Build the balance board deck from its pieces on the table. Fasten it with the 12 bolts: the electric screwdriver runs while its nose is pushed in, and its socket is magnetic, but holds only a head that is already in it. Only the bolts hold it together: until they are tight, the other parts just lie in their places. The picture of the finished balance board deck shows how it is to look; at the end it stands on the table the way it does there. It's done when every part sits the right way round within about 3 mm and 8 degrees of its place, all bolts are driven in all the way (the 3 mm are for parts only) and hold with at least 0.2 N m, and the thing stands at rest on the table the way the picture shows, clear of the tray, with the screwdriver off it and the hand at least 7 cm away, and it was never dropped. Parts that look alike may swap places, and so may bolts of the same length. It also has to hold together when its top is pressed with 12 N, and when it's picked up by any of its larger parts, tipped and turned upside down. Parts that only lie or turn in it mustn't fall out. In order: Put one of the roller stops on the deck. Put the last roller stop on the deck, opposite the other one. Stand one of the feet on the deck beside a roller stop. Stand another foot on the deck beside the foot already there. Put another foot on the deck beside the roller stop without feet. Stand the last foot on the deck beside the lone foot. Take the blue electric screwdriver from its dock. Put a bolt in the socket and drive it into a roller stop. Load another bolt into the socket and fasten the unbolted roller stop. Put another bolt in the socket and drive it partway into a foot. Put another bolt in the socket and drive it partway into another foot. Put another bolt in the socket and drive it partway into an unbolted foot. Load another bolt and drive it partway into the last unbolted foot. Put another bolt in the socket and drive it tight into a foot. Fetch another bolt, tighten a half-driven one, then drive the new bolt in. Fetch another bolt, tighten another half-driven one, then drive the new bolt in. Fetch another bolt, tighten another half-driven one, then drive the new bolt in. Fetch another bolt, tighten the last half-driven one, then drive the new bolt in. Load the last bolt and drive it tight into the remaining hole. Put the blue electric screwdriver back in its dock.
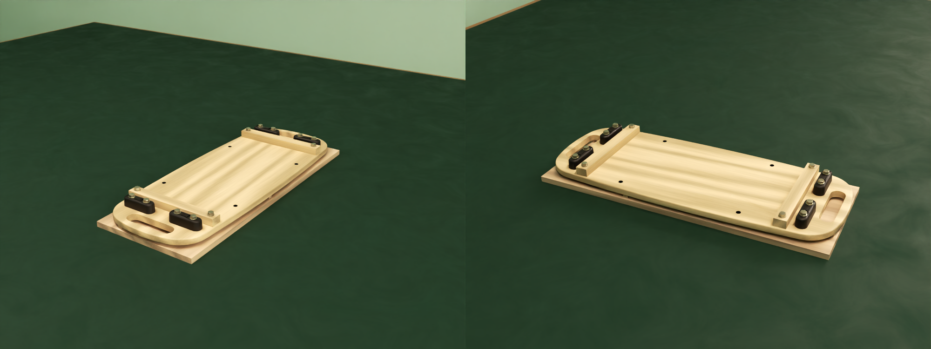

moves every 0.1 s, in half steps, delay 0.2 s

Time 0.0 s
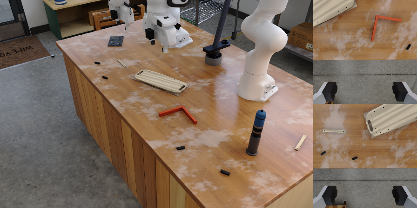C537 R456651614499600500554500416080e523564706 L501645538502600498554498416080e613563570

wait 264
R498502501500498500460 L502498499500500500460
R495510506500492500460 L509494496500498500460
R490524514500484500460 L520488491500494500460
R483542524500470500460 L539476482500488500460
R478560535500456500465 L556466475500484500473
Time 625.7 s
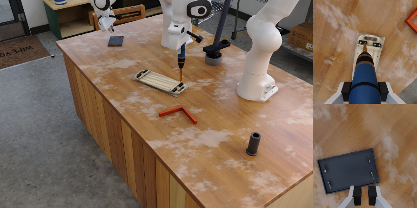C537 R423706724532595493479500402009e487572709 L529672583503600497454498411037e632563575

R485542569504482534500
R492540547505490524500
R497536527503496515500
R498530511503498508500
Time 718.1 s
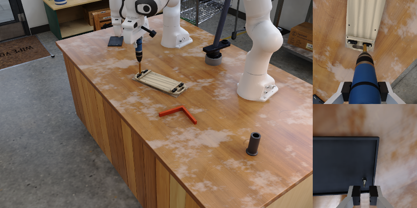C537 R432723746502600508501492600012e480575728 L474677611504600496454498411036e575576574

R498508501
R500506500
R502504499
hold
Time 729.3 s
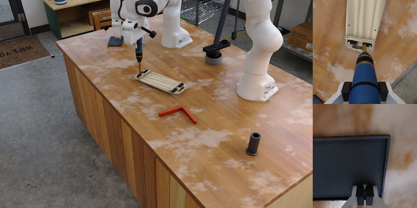C537 R433726744502600499506501600002e478577733 L474677611503600496454498411036e575577574

L500508500
hold
hold
hold
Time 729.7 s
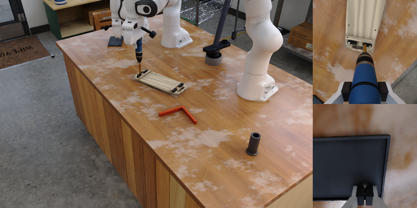C537 R433726744502600499506501600002e478577733 L474678611504600496454498411036e575577574

hold
L502508499
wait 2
L500506500
L500508500
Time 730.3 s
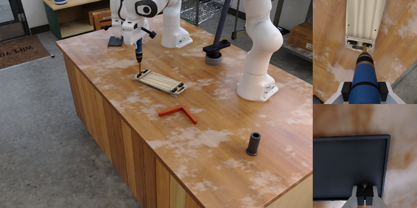C537 R433726744502600499506501600002e478577733 L474678611504600496454498411036e575577574

hold
hold
L503508500
hold
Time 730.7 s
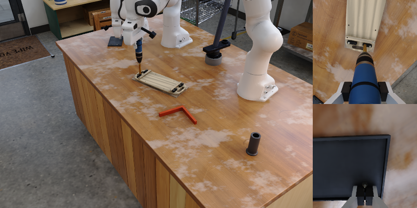C537 R433726744502600499506501600002e478577733 L473678611504600496454498411036e575577574

hold
hold
L500508500
hold
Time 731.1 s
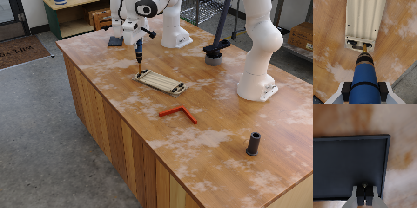C537 R433726744502600499506501600002e478577733 L474678611504600496454498411036e575577574

hold
hold
hold
hold
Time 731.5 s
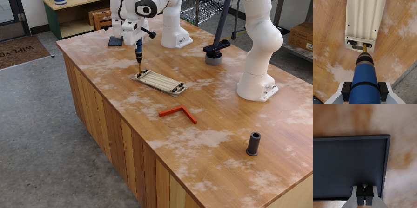C537 R433726744502600499506501600002e478577733 L474678611504600496454498411036e574577574

L501508502
hold
L500510500
hold
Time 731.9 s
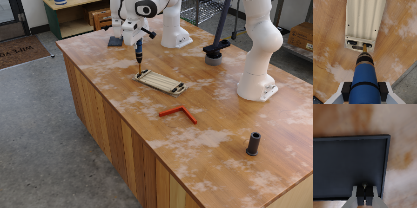C537 R433726744502600499506501600002e478577733 L474679611504600496454498411036e574577574

L503508500
L503508500
hold
hold
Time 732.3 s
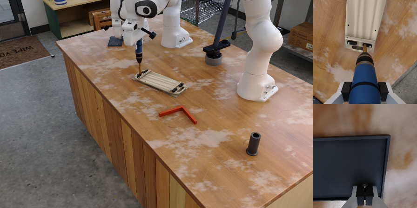C537 R433726744502600499506501600002e478577733 L474679611504600496454498411036e574577574

hold
hold
hold
hold
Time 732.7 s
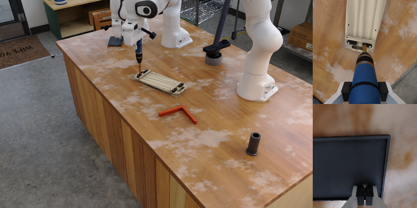C537 R433726744502600499506501600002e478577733 L474679611503600496455498411036e574577574

hold
hold
hold
hold
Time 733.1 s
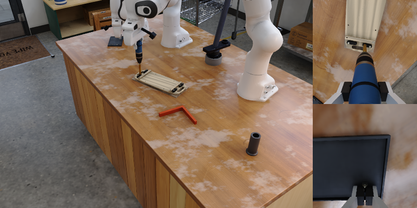C537 R433726744502600499506501600002e478577733 L474679611503600496454498411036e574577574

hold
hold
hold
hold
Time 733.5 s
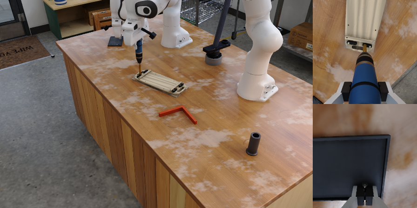C537 R433726744502600499506501600002e478577733 L474679611503600496454498411036e574577574

hold
L501504502
L502502503500500500500
L503500510496500501500
